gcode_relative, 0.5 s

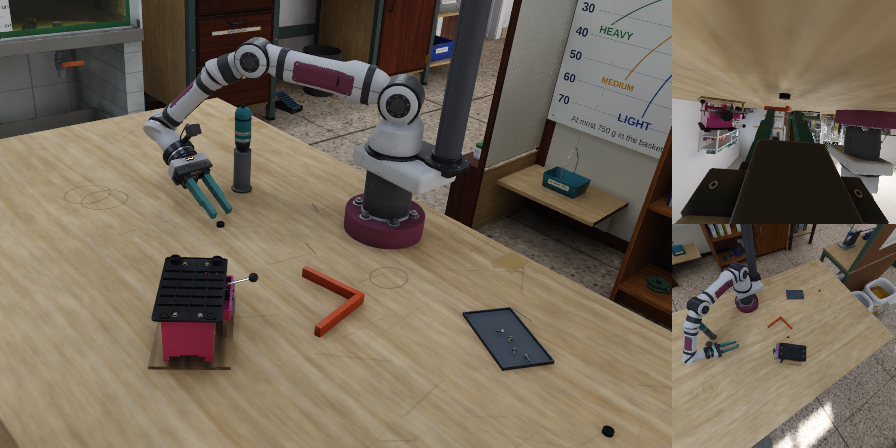R 276 -210 35, 0 91 -42, -100 0 0, 26. Camera 973 785 699, -63 -60 -49, -72 68 9

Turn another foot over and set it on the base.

G91 G1 X-0.1 Y-1.3 Z-14.1
